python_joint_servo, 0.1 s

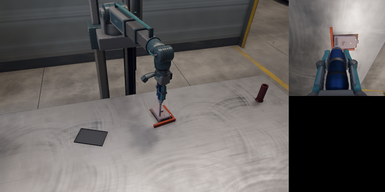R joints -10 92 113 113 0 -92 -90, 723 114 192, -1 0 -100, -99 -17 1, 33. Torso joints 670. Base. Camera 1572 -205 888, -76 21 -62, 26 97 1
arm.servo_j([-0.170, 1.598, 0.113, 0.113, 0.000, -1.600, -1.573])
arm.gripper.move(0.033)
torso.move(0.670)
base.move(0.000, 0.000, 0.000)

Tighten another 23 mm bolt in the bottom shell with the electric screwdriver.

arm.servo_j([-0.169, 1.590, 0.113, 0.113, 0.002, -1.595, -1.573])
arm.gripper.move(0.000)
